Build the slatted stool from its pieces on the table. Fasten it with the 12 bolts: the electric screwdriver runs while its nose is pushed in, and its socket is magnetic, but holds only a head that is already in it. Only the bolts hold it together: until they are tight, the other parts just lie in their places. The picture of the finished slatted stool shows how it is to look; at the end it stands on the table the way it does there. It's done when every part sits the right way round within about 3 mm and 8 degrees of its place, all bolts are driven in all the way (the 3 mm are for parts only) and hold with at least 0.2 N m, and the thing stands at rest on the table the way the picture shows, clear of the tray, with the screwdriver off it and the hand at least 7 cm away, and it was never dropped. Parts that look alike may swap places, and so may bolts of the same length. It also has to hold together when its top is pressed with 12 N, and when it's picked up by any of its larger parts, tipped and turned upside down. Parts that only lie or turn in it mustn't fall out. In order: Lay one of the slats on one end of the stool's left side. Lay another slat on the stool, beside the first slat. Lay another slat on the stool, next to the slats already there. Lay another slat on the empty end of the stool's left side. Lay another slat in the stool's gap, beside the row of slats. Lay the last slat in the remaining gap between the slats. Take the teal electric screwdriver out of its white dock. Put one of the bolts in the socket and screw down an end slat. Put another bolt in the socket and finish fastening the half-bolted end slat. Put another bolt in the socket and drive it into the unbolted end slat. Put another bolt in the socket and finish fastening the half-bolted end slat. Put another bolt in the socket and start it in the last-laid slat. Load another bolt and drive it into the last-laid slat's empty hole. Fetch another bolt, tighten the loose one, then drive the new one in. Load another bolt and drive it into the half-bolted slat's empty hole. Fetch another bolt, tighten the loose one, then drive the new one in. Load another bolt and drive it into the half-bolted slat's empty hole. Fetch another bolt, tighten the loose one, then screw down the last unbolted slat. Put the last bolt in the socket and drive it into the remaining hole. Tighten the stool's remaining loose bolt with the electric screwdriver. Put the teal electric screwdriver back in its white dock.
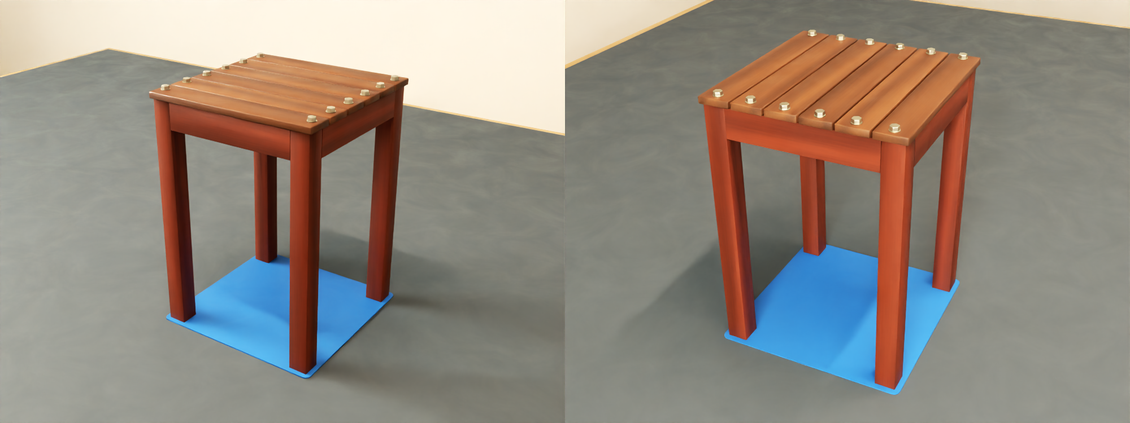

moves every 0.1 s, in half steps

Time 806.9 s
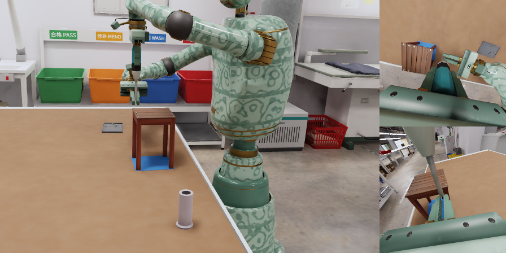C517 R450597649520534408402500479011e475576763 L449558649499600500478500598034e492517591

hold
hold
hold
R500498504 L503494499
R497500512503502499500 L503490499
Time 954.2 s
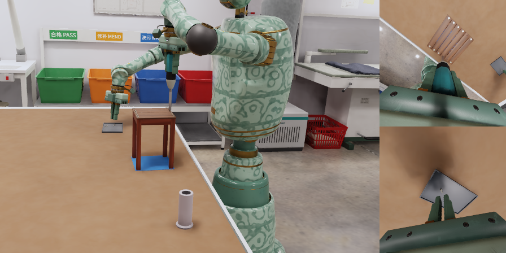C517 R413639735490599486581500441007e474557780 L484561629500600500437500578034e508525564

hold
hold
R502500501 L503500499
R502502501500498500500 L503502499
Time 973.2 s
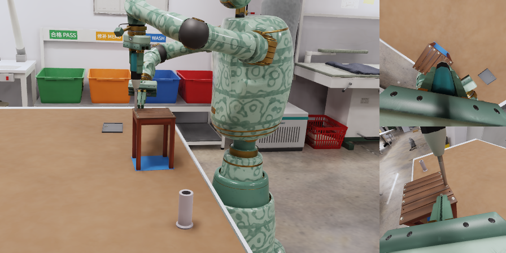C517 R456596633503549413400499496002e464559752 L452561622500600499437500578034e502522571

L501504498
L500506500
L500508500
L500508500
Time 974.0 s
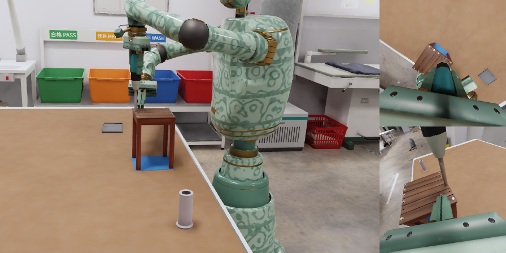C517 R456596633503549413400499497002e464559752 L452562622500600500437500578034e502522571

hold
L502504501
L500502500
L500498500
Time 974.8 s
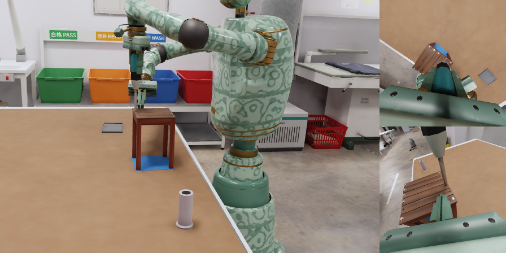C517 R456596633503549413400499496002e464559752 L452562622500600499437500578034e502522571

hold
hold
hold
hold
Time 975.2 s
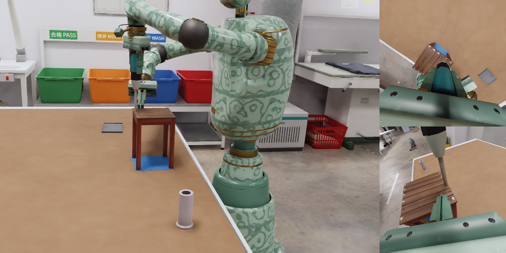C517 R456596633503549413400499496002e464559752 L452562622500600499437500578034e502522571

hold
L502502501
L502506501
L502510501
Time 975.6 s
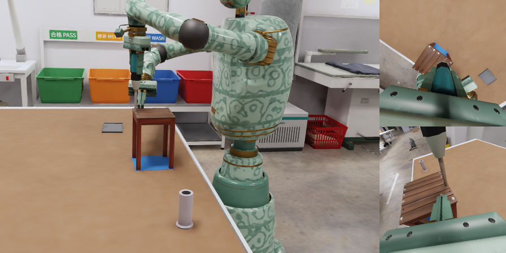C517 R456596633503549413400499497002e464559752 L452562622500600499437500578034e502522571

L500510500
L500508500
L500508500
hold
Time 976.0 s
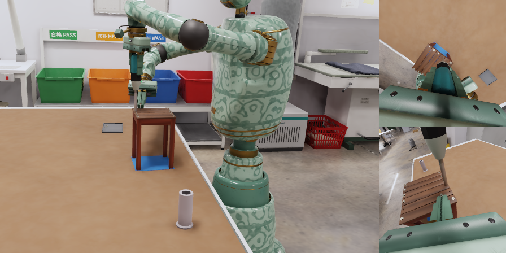C517 R456596633503549413400499497002e464559752 L452563622500600499437501578034e502523571

L501508498
hold
hold
hold
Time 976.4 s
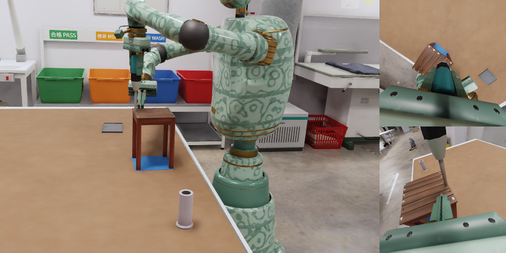C517 R456596633503549413400499497002e464559752 L452563621500600500437500578034e502523571

hold
hold
L502506501
hold
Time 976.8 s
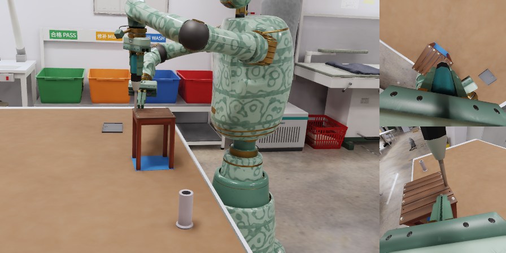C517 R456596633503549413400499497002e464559752 L453563622500600499437500578034e502523571

hold
L500506500
L500508500
hold
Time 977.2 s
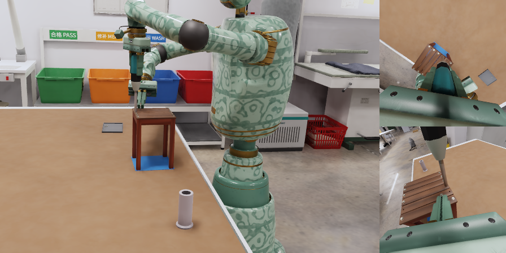C517 R456596633503549413400499497002e464559752 L452563622500600499437500577034e502523571

hold
hold
hold
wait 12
L500504500
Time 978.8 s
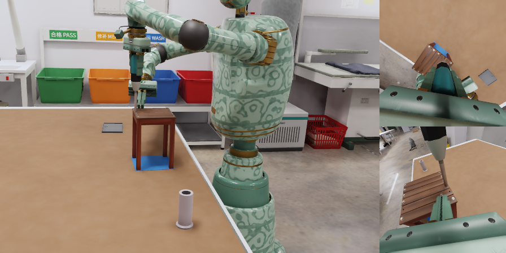C517 R456596633503549413400499497002e464559752 L452563622500600499437500578034e502523571

L500500500
L502494501
L503484499
L511476500
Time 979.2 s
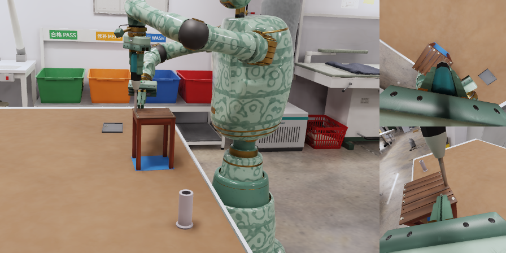C517 R456596633503549413400499496002e464559752 L453561622500600499437500578034e502522571

L524466504
L541472512
L560480518
L572486519
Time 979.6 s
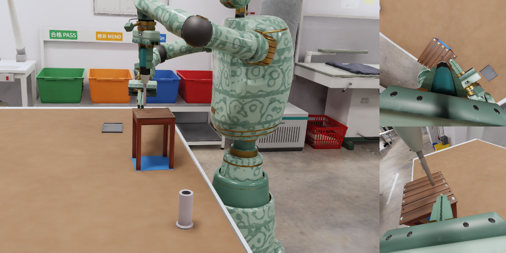C517 R456596633503549413400499496002e464559752 L462557624500600499437500578034e505520569

L581488519
L581490519
L579490520
L567492517503500499500
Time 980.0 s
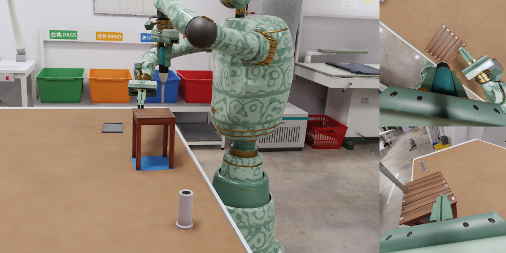C517 R456596633503549413400499496002e464559752 L479555628499600500437500578034e508520565

L551494514
L532496508501500498500
hold
L504498502
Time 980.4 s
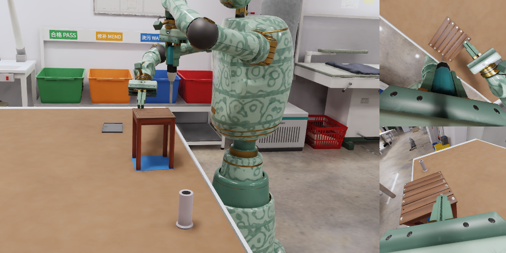C517 R456596633503549413400499496002e464559752 L484554630500600500437500578034e509521564

hold
hold
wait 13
L500502500
L500514500
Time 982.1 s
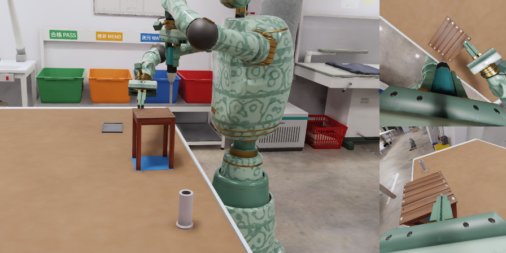C517 R456596633503549413400499496002e464559752 L484555630500600500437500578034e508521564

L498524499e496524498
L499530497
L499526497
hold
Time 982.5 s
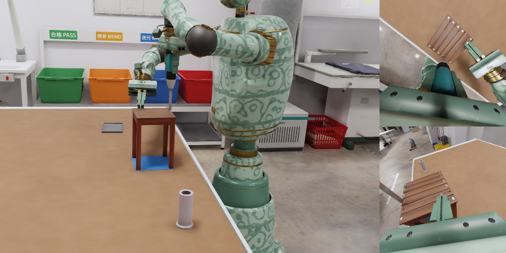C517 R456596633503549413400499496002e464559752 L484561629500600500437500578034e508526564

L500500500
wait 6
L501498498
L502500496
L502502496
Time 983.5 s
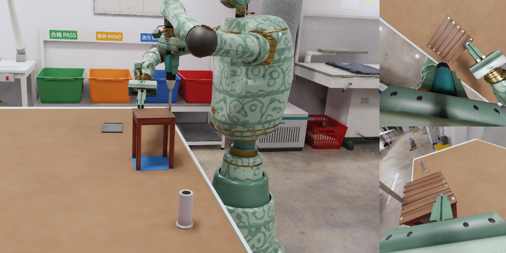C517 R456596633503549413400499496002e464559752 L484562629500600500437500578034e508527563

L501502498
L503504499
hold
L500506500
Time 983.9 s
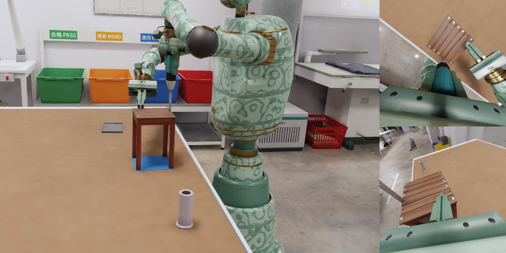C517 R456596633503549413400499496002e464559752 L484562629500600501437499578034e509527563

L500506500
L500506500
L501506498
hold
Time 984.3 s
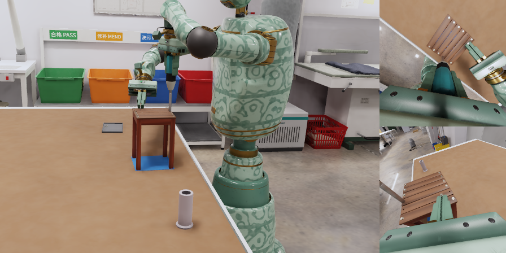C517 R456596633503549413400499496002e464559752 L484563629500600501437500578034e509527563

L502504496
hold
L502502501
L502500501
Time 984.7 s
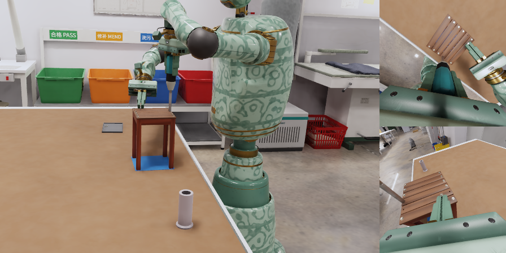C517 R456596633503549413400499497002e464559752 L484563629500600501437499578034e509528563

L500496500
L501496498
hold
hold
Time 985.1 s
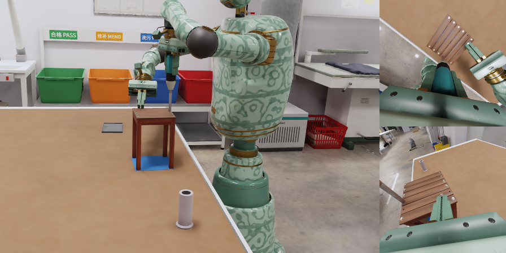C517 R456596633503549413400499496002e464559752 L484562629500600501437499578034e509527563

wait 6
L501502498
L501504498
L501508498
L500510500
hold
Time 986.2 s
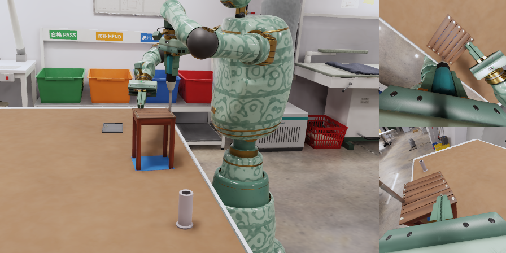C517 R456596633503549413400499497002e464559752 L484563629500600501437499577034e509528563

hold
hold
hold
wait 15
L501502498
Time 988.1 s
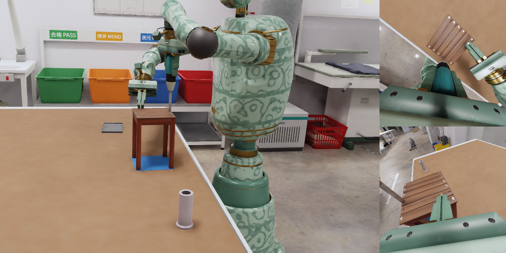C517 R456596633503549413400499497002e464559752 L484563629500600501437500578034e509528563

L501496498
L500484500500502500500
L494474504498506499500
R500504500 L478464514500516500500
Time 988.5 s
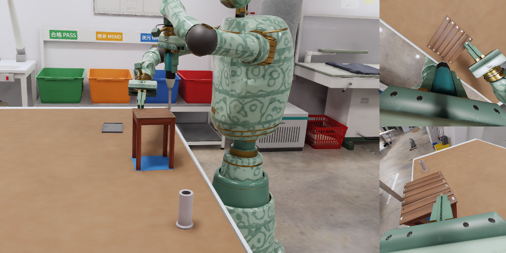C517 R456596633503549413400499496002e464559752 L483559630500600500440500580034e508525564

R500498500 L462464527499530502500
R498490504 L441470539499546502500
R496480509498498499500 L426476548499556502500
R490484526494492499500 L417478553502562501500
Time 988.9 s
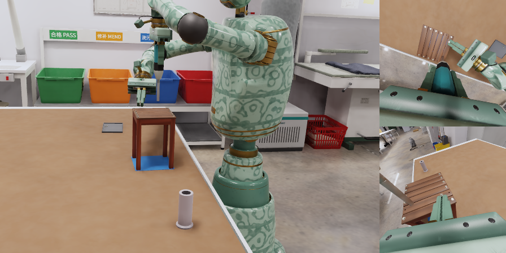C517 R455594634504549413400500495002e463557753 L469554638501600500470500596034e502518573

R485494544487486499500 L415478552501564503500
R478508558484482497500 L417478548501562503500
R475516565479482497500 L425480545499558502500
R480514555481484498500 L445484534501544503500
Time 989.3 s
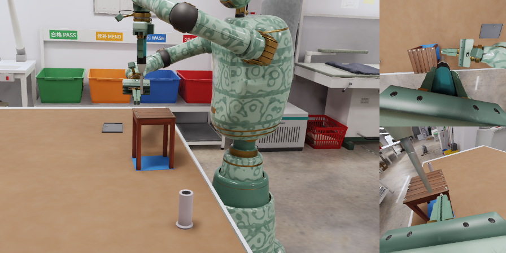C517 R450596647515538409401500484002e469565762 L453550648501600500513500599034e495511588

R487510538487488499500 L465488524501530503500
R494504517 L484492510
R500502504497498501500
R502500501
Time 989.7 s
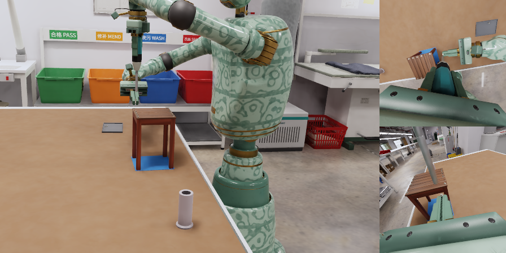C517 R449597650519534408402500479002e472570765 L450549650500600500522500598034e493509593

L503498499500502500500
hold
hold
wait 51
L500498500
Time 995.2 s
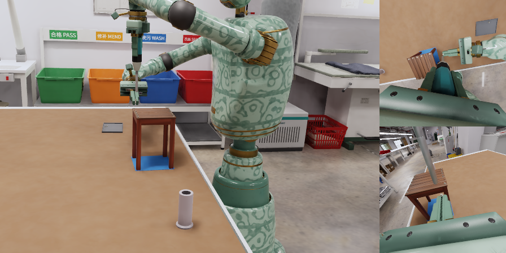C517 R449597650519534408402500479002e472570765 L450550650500600500523500597034e493509593

L499510502
L497522503
L497530503
L497530501
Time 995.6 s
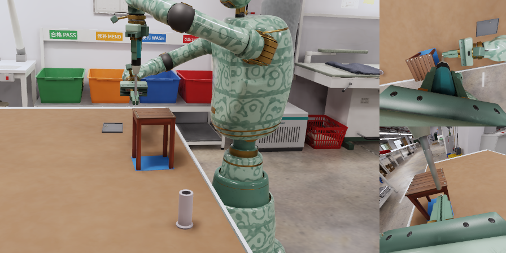C517 R449597650519534408402500479002e472570765 L449554650500600500523500597034e492512593

L499520502
L502508501
hold
hold
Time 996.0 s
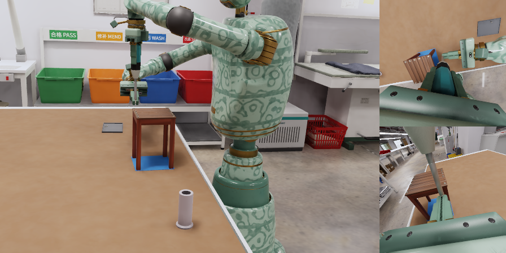C517 R449597650519534408402500479002e472570765 L449557650500600500523500597034e492514593

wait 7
L500498500
L501498498
L503498497
L505498498
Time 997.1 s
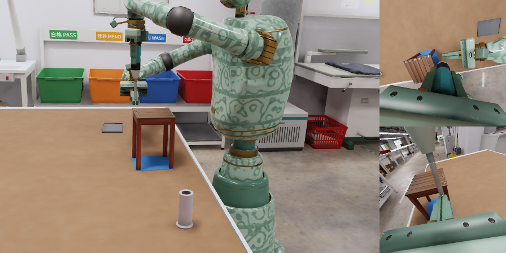C517 R449597650519534408402500479002e472570765 L449557650500600500523500597034e492514592

hold
L504498502
R500496500 L505500502
hold
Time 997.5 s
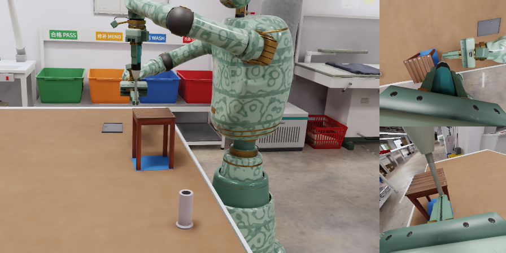C517 R449597650519535408402500479002e472570765 L449557650499600500523500597034e492514592

L501498503
hold
L498500504
L500500500
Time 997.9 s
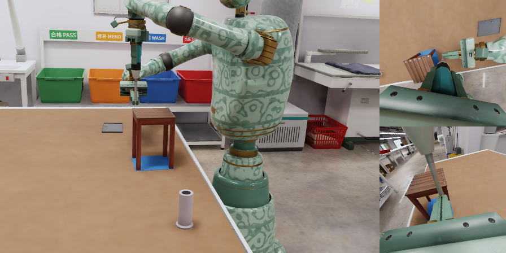C517 R449597650519535408402500479002e472570765 L449557651500600499523501597034e492514593

hold
L503498497502486501500
L503500499500462500500
L502500501500444500500e496518498
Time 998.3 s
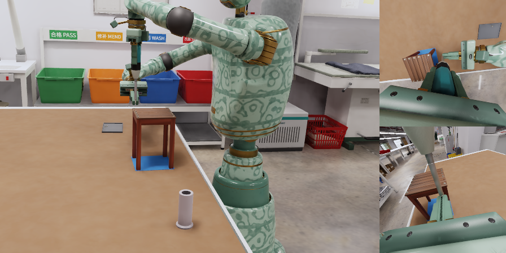C517 R449597650519535408402500479002e472570764 L449557650500600500511500599034e492514592

L502500501500438500500
L502502501500452500500
L502500501502476501500
hold
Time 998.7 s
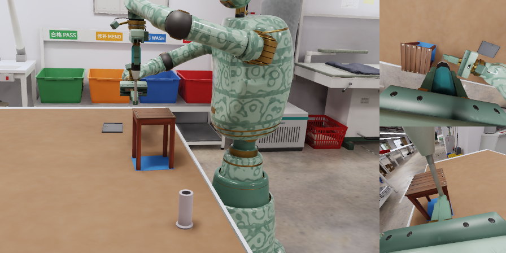C517 R449597650519535408402500480000e472570765 L449558650500600499478501598034e491517593

hold
hold
hold
hold
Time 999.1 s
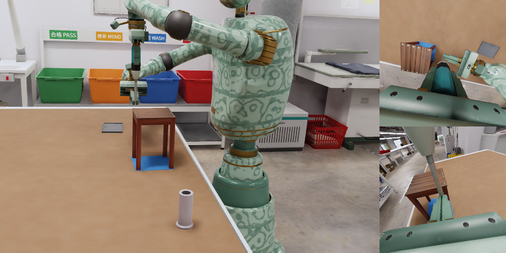C517 R449597650519535408402500479002e472570765 L449558650500600500478500598034e491517592

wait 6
R501498507
R498500514502502496515
R491506529509510484506
R483512543518520471506
